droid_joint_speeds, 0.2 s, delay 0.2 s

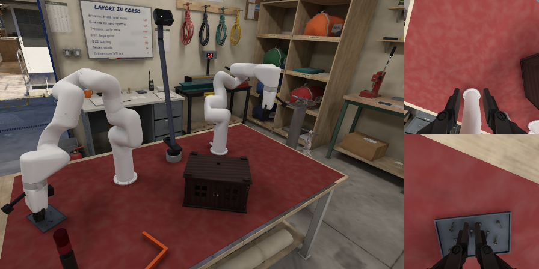R joints -57 7 -14 148 -3 17 3, 192 -720 43, 1 -15 -99, -94 -33 4, 10. L joints 30 -55 -35 132 -29 97 35, 299 470 330, 0 0 -100, 50 -87 0, 40. Camera 1110 -556 762, -74 52 -42, 55 83 5

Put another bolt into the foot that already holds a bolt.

[-0.01, 0.06, 0.01, 0.00, 0.03, -0.06, -0.02, 0.88, 0.00, 0.00, 0.00, 0.00, 0.00, 0.00, 0.00, 0.56]
